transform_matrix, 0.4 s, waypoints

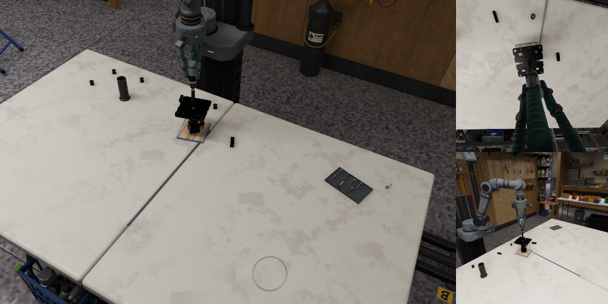R 503 222 282, 0 0 -100, -76 65 0, 32. Base. Camera 1535 865 1098, -64 -30 -71, -46 89 4
matrix: -0.650 -0.760 0.001 0.503 -0.760 0.650 0.001 0.222 -0.002 0.000 -1.000 0.282; gripper: 0.032
base: 0.000 0.000 0.000

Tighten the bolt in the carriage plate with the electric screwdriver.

matrix: -0.646 -0.763 0.002 0.503 -0.763 0.646 -0.005 0.221 0.002 -0.005 -1.000 0.278; gripper: 0.001
base: 0.000 0.001 0.000
